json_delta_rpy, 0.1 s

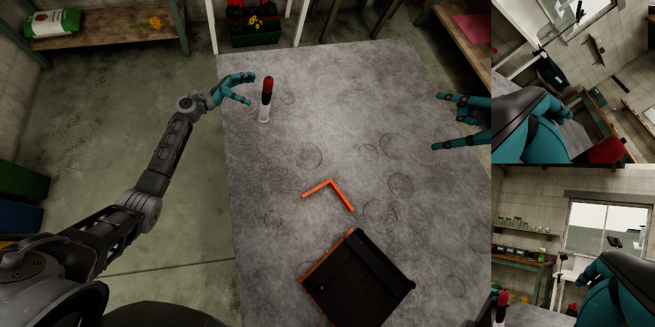R 609 -272 354, 15 69 -71, 72 42 56, 67, tips 15 -9 124, 16 101 125, 6 44 74, -10 40 66. L 674 205 173, 27 -96 0, -96 -27 0, 96, tips 15 12 123, 21 -106 124, 4 -106 125, -12 -107 122. Base. Camera 211 22 739, 33 14 -93, 40 -92 0

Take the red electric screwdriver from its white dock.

{"right": {"grip": 0.69}, "left": {"position": {"x": 3.6, "y": -11.9, "z": -0.6}}}
